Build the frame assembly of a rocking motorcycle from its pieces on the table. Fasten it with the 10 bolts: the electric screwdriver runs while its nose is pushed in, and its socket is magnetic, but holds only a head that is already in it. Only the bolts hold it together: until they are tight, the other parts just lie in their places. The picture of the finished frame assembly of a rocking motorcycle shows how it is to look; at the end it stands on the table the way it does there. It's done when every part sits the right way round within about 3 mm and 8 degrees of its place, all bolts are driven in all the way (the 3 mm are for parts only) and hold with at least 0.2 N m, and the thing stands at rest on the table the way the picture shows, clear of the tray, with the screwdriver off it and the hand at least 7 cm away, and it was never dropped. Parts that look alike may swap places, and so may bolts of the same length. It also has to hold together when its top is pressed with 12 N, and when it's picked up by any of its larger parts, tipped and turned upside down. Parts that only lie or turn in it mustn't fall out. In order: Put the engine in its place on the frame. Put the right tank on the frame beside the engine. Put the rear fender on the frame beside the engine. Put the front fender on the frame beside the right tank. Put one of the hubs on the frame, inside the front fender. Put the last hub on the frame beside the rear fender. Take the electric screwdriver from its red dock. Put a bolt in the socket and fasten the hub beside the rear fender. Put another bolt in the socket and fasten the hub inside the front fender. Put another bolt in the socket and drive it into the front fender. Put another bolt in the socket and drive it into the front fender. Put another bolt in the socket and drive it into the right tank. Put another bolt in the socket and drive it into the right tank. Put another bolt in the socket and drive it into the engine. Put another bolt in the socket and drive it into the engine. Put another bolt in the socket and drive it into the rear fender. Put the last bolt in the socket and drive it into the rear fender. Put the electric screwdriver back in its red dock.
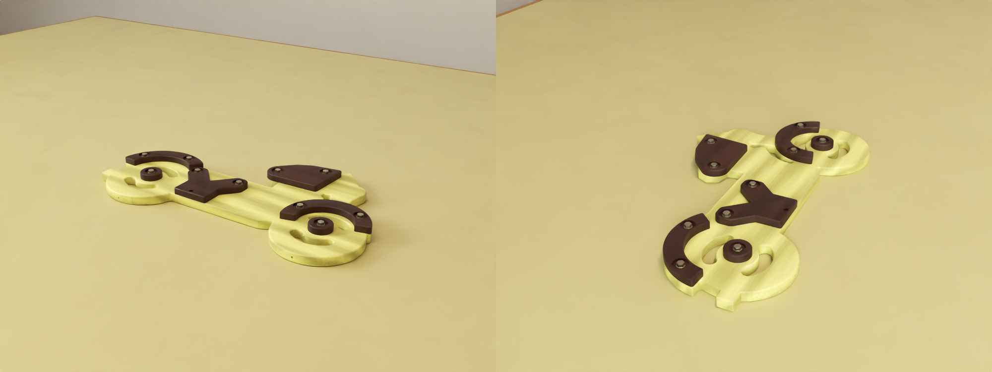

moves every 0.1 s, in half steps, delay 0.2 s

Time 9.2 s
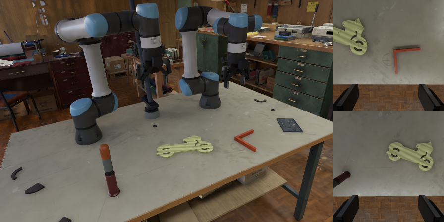C525 R482572473500600500590500543085 L571588502500600500590500543085

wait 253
R494502494
R482506483500502500500
R465512465500506500500
R448520446500510500500
R434526431500514500500
R429528427500516500500
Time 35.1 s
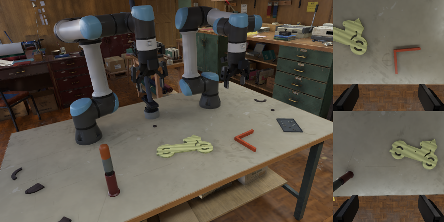C525 R475575466501600500592499539085 L571588502500600500590500543085

R428530425498518501500
R428532425498518501500
R429534427498520501496
R427536428499522503500
R428538430499520503500
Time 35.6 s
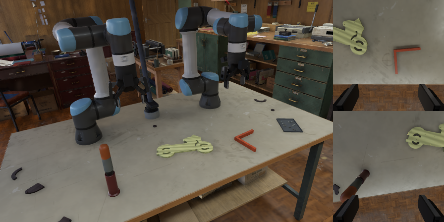C525 R455583446501600500597499524085 L571588502500600500590500543085

R427540428498520501506
R428544430498522501500
R432546430499524503500
R434548431499522503500
R434548431498522501500
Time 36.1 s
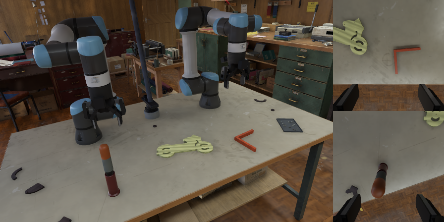C525 R436594427501600500600499503081 L571588502500600500590500543085

R435552433498522501500
R436558435498522501500
R438560436498522501500
R440564436498522501500
R441566438499520503500
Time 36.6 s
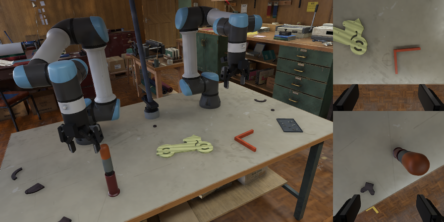C525 R418609410501600500599499483081 L571588502500600500590500543085

R441566440499518503500
R441568440498518501500
R444570441498518501500
R449570443498516501500
R457564453498512501500
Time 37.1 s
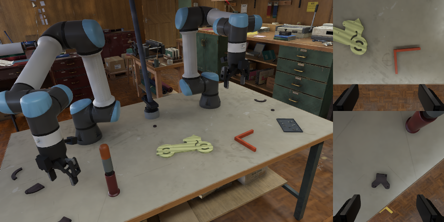C525 R404625395501600500595500467081 L571588502500600500590500543085

R468554467498508501500
R481542481498506501500
R493528492
R499512496
hold
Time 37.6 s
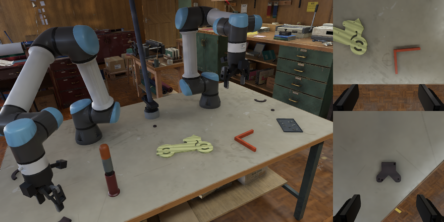C525 R394640386500600500591500459081 L571588502500600500590500543085

hold
hold
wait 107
R500502500
R500512500
R499526498
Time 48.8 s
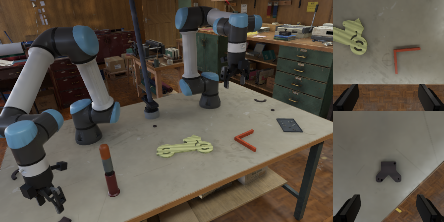C525 R394640385500600500591500459081 L571588502500600500590500543085

R498548494
R495566491
R496572495
R499564496
R499548498
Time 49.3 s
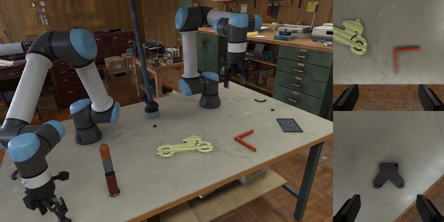C525 R394654384500600500591500459081 L571588502500600500590500543085

R499530498
R500518500
R500514500500498500500
R500510500
R500506500
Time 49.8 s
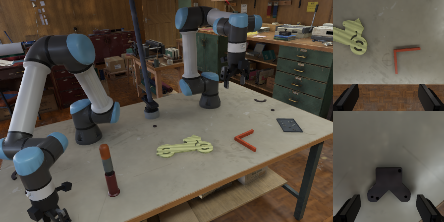C525 R394662384500600500591500459081 L571588502500600500590500543085

hold
hold
R500500500500500500460
R500500500500500500460
R500500500500500500460
